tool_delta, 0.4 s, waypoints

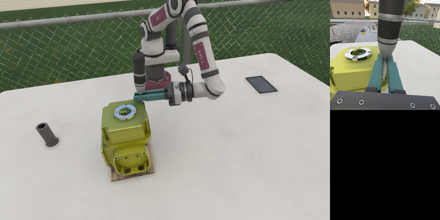R -101 355 480, -100 9 -2, -1 7 100, 10. Camera 561, -2 65 76, 100 4 0

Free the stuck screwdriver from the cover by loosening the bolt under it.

R500500501530497497490
